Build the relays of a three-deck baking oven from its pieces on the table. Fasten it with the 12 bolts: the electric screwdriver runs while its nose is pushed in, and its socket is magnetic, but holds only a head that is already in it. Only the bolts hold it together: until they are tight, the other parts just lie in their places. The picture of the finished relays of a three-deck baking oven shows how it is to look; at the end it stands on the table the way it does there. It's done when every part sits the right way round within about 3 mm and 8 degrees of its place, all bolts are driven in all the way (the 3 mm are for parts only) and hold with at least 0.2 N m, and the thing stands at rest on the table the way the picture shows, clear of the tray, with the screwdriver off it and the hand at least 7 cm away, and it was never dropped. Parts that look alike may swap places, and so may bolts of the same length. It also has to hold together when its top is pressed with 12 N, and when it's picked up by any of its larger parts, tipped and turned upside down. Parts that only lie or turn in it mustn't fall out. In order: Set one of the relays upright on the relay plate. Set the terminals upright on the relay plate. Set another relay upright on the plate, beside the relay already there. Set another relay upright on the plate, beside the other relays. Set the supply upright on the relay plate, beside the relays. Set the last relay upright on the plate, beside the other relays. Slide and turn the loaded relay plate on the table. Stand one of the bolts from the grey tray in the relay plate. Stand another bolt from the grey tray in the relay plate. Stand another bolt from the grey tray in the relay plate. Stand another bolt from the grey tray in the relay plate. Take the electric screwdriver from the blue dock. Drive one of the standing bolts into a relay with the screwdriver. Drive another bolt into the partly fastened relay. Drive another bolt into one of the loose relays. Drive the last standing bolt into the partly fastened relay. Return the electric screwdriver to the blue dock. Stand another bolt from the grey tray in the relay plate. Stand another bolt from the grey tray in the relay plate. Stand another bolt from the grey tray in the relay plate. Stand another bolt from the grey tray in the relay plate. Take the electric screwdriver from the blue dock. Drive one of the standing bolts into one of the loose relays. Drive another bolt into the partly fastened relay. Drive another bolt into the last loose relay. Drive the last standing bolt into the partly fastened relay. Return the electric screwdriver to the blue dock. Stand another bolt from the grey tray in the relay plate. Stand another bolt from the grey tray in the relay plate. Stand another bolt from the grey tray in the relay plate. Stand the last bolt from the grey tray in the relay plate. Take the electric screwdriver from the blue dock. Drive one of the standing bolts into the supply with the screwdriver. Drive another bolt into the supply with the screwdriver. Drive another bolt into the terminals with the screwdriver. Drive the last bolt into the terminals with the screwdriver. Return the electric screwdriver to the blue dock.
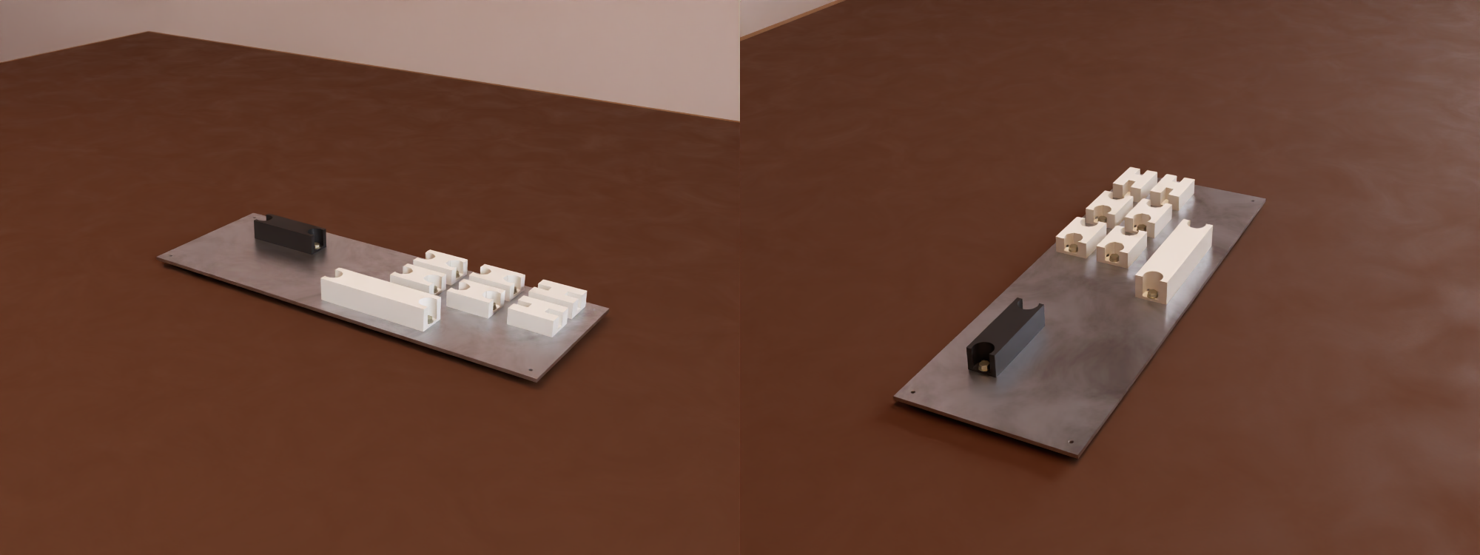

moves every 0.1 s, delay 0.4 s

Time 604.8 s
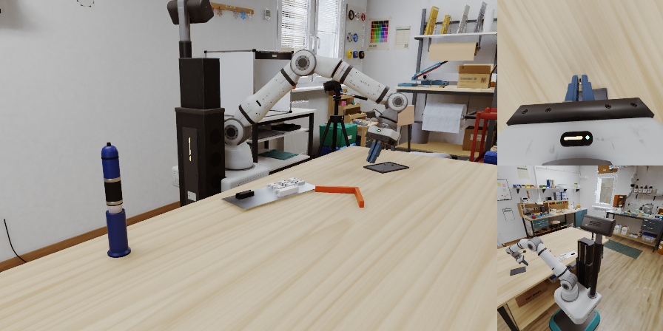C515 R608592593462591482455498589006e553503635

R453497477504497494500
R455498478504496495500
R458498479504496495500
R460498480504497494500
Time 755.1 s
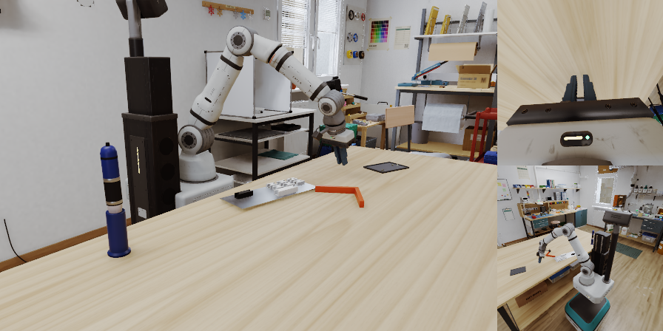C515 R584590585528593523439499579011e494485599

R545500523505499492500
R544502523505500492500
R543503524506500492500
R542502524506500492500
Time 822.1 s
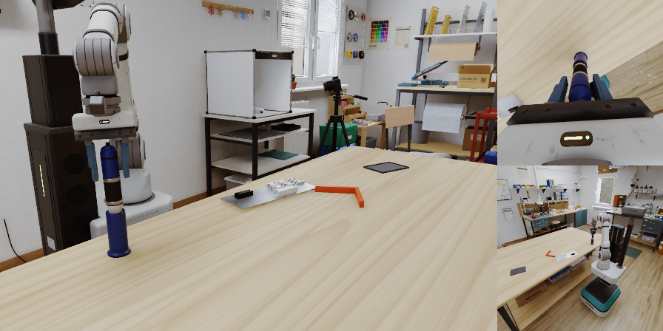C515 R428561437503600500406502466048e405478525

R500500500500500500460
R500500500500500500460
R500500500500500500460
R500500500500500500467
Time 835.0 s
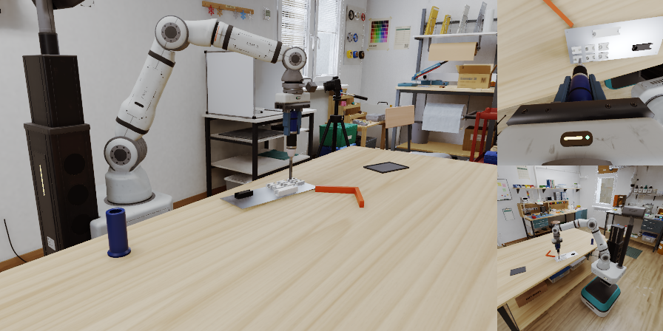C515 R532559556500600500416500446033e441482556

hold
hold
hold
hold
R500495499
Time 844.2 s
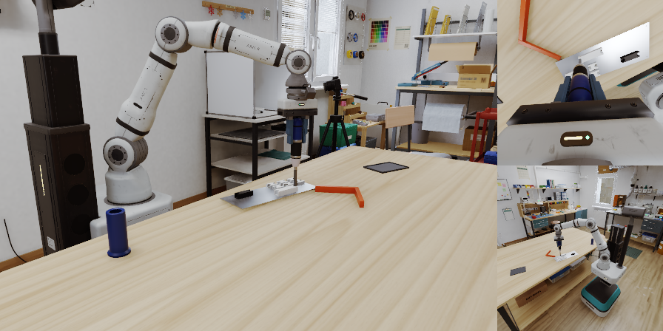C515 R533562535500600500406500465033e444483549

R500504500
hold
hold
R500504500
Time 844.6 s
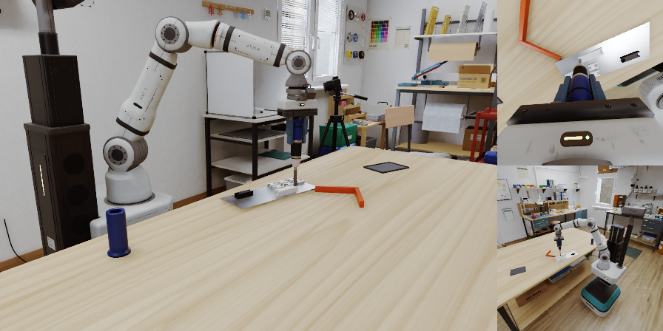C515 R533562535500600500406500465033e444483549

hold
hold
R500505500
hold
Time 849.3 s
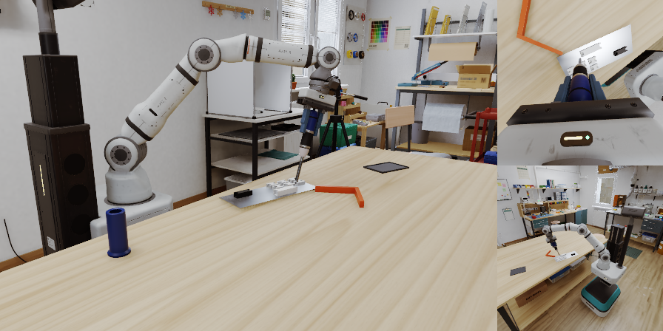C515 R543556547480597484409475467033e462495556

hold
hold
R500499500
hold
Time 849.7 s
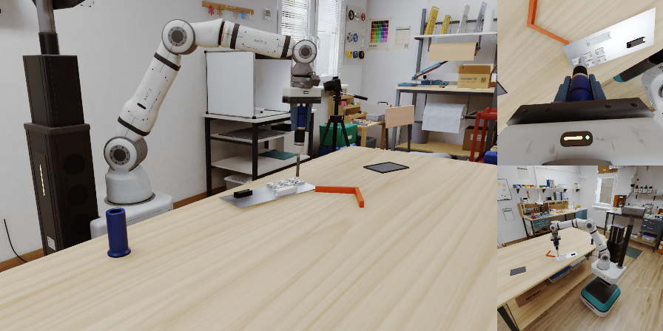C515 R537554548499600499406498465033e446484554

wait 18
R500500501
R499503501
R499505502
R499506503
R500505502
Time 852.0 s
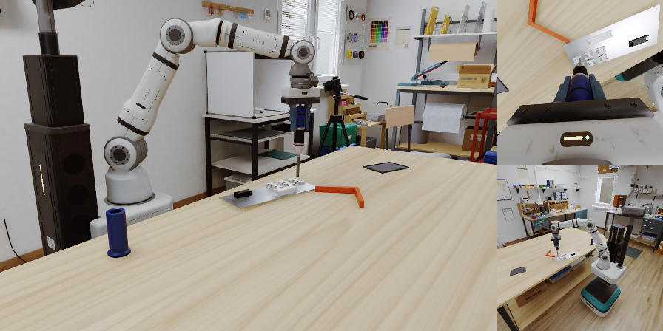C515 R537555549500600501406500465033e445484554

R500503501
hold
hold
hold
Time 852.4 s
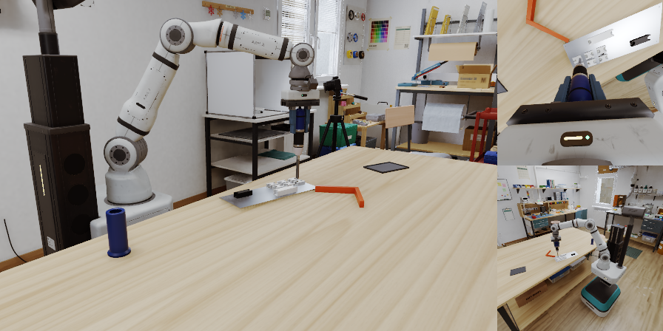C515 R537557549500600501406500465033e445484554

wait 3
R500500500
R500501499
R500502499
R500501500
R500501500500493500500
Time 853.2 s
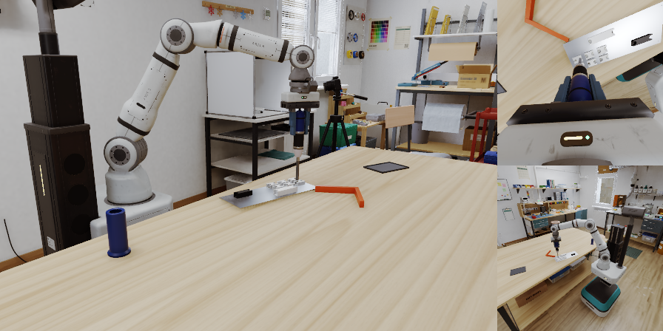C515 R537558550500600501406500465033e445484554

R500501500500480500500
R500501500500467500500
R500501500500458500500
R500500500500456500500
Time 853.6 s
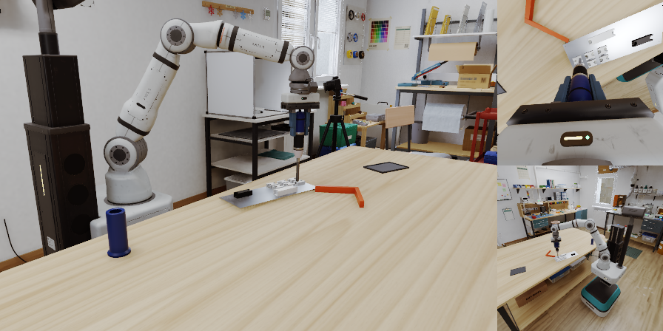C515 R537559549500600500406500465033e446484554

R500500500500461500500
R500500500500478500500
R500499500500504500500
R500500500500526500500
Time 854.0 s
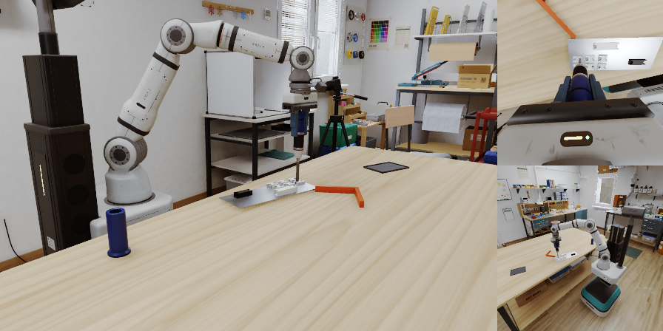C515 R537559550500600500429500430033e446484554

R500500500500540500500
R500500500500544500500
R500500500500541500500
R499500500500531500500
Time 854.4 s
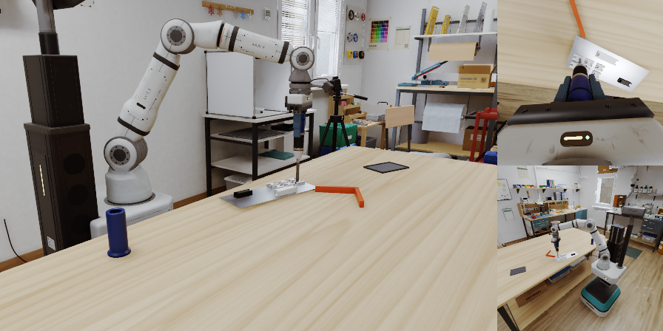C515 R537559550500600500453500412033e446484554

R499500500500516500500
R500500500
hold
R500500500500500500500
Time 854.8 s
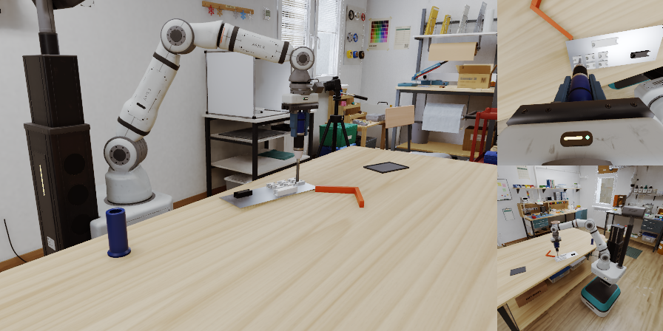C515 R537559550500600500412500452033e446484554

hold
hold
hold
hold
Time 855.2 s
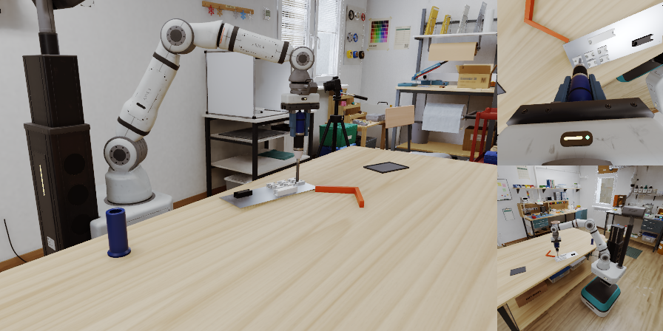C515 R537559550500600500406500465033e446484554

R500496500
R501490500
R501487500
R499489498
R495493493
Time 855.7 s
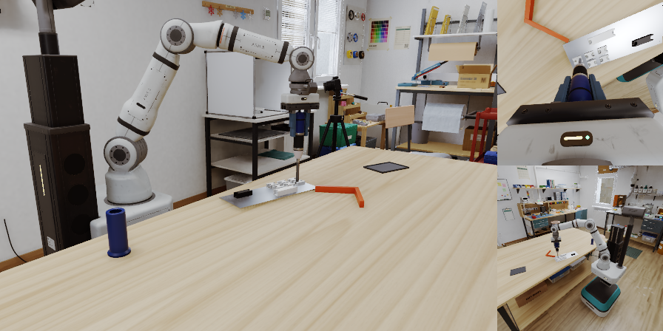C515 R537559550500600500406500465033e445484554

R489493486
R482494477
R475495469
R472497465
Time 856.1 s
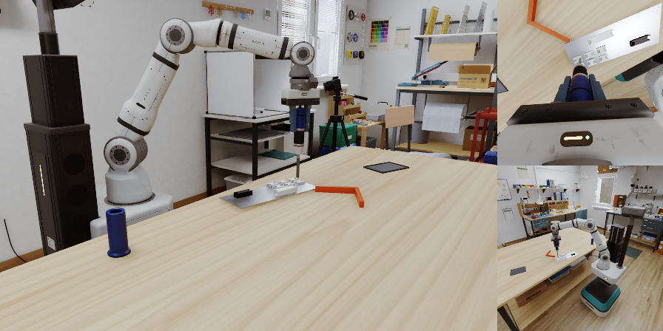C515 R537555549500600500406500465033e445484554

R472498464
R476500467
R481501472
R487501480
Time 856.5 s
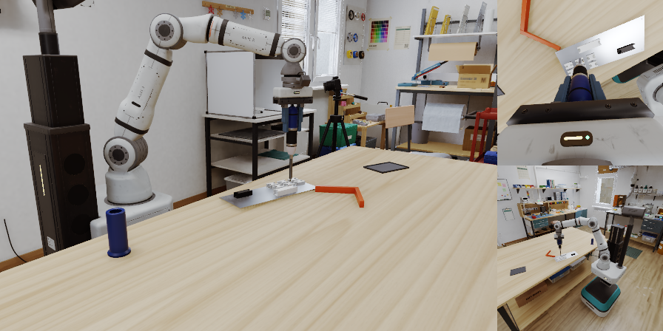C515 R529554539500600501406500465033e439481552

R492502489
R496502496
R499500499
hold
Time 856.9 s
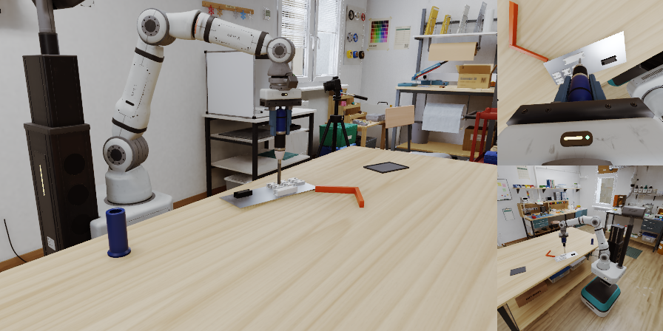C515 R520554526500600501406500465033e431478548

hold
hold
hold
hold
hold
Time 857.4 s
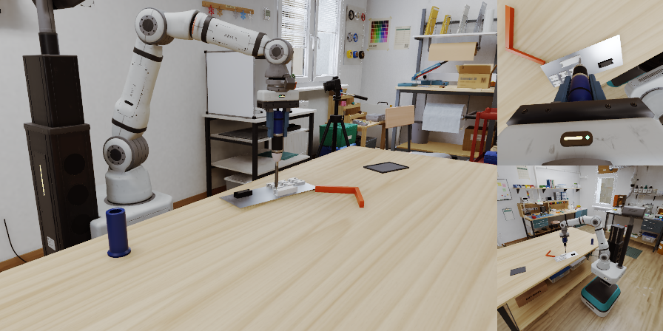C515 R518555524500600500406500465033e430478548

hold
hold
hold
hold
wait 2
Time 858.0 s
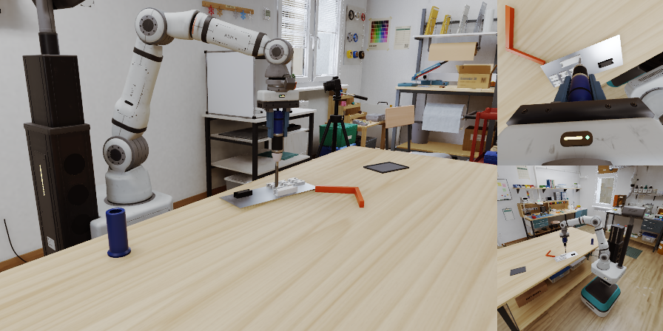C515 R518555524500600500406500465033e430478548

hold
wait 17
R500500500
R500501499
R500502499
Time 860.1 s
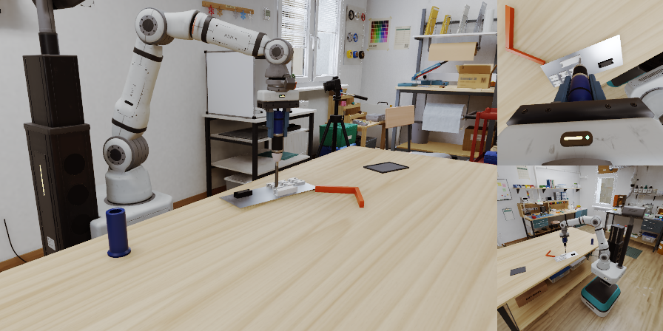C515 R518555524500600500406500465033e430478548

R500503500
R500504500
R500505500
R499504499
R499504500
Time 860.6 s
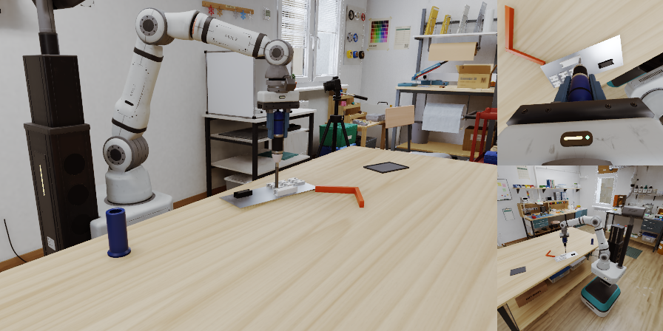C515 R518556524500600500406500465033e430478548

R499503500
R499504500
R499503500
R499502500
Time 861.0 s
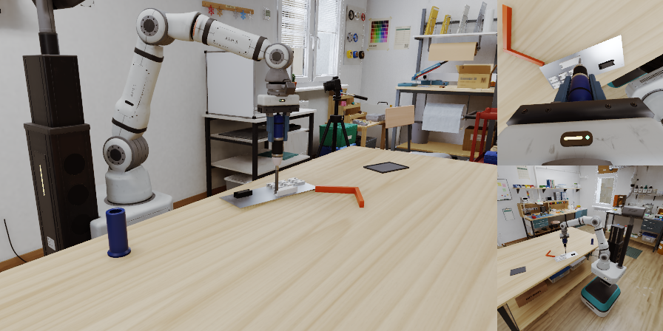C515 R518558524500600500406500465033e431478548

hold
R500500500
hold
hold
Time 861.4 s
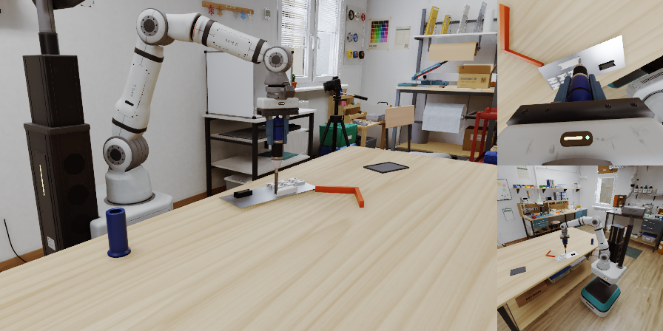C515 R518560523500600500406500465033e431478548

R500499500
hold
hold
hold
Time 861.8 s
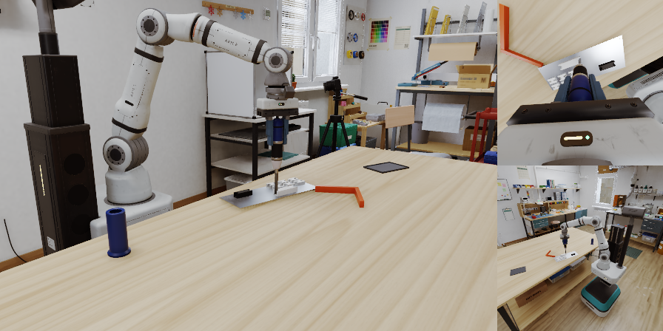C515 R518560523500600500406500465033e431478547

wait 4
R499500500
R499502500
R500504500
hold
R500503500
hold
R500503500
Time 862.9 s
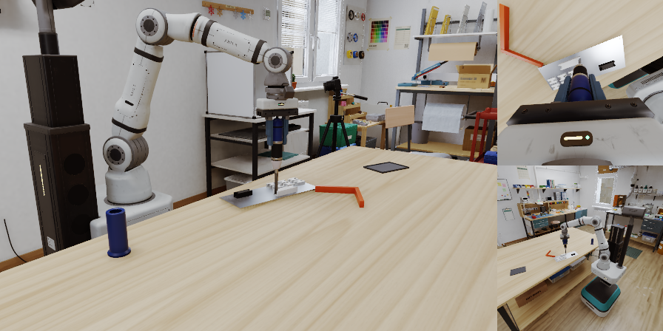C515 R518561523501600500406501465033e431478548

R500504500
hold
hold
hold
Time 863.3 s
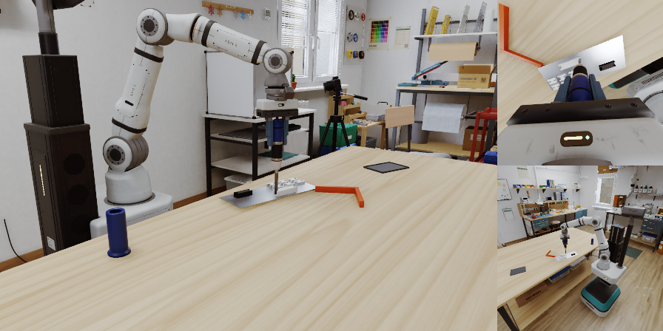C515 R518561523501600500406501465033e431478547

R500503500
R500504500
hold
hold
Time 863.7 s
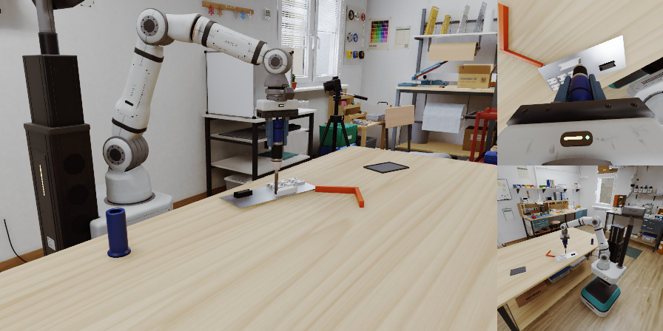C515 R518561523501600500406501465033e431478547

hold
hold
R500504500
hold
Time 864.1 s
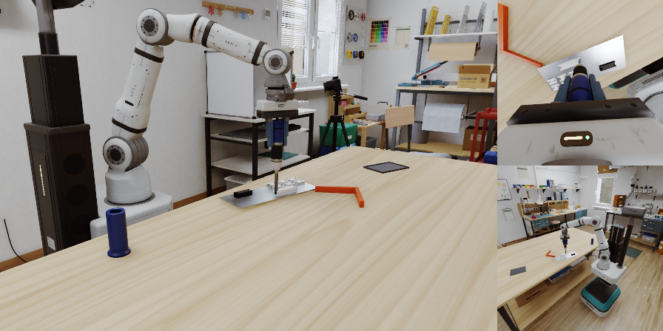C515 R518562523501600500406501465033e431478547

hold
hold
R500504500
hold
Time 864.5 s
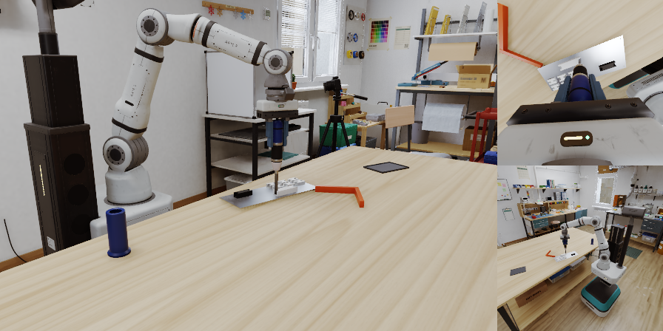C515 R518562523501600500406501465033e431478547

hold
hold
hold
R500504500
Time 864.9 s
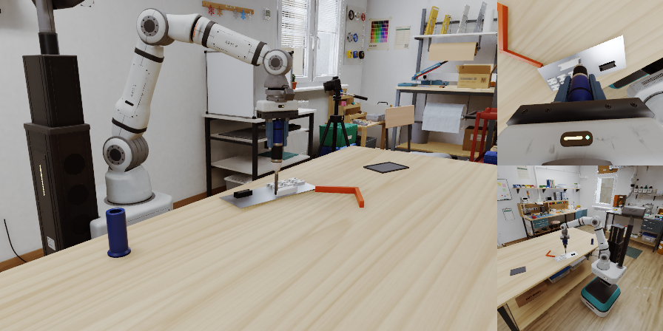C515 R518562523500600500406501465033e431478547

hold
hold
hold
R500504500
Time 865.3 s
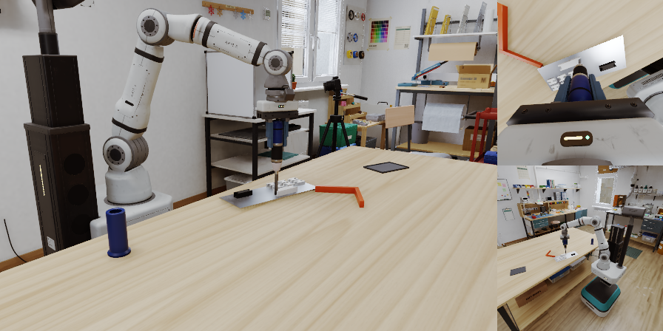C515 R518562523500600500406501465033e431478547

hold
hold
hold
hold
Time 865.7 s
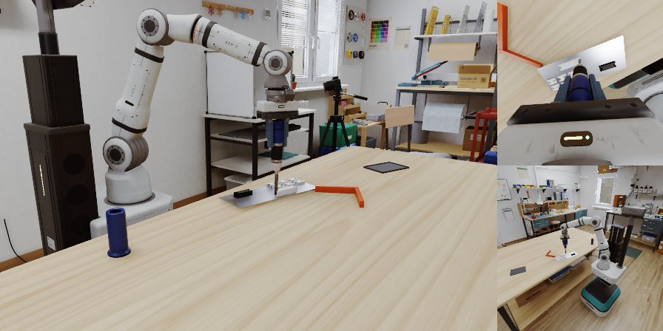C515 R518562523500600500406500465033e431478547

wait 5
R500503500
R499500500
R498499499500500500500
R496500498501500499500
R494501495503500497500
R490501492504500495500
